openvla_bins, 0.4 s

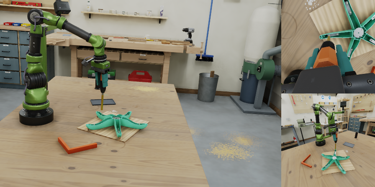R -201 -52 1512, 3 91 41, 75 25 -61, 36. Camera 626, 7 -95 -30

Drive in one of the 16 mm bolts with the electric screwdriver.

127 128 127 124 181 145 70
